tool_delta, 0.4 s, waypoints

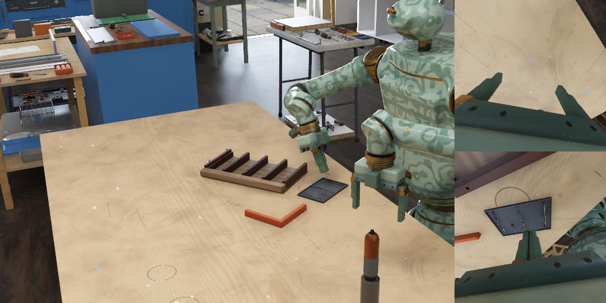R 261 770 1707, 29 91 -29, 63 5 77, 2. L 329 695 1282, 0 100 0, 76 0 -65, 110. Base. Camera 1598, -2 38 93, 100 6 0

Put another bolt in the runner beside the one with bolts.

R567473448511546483499 L500500500500500500501 B500500500
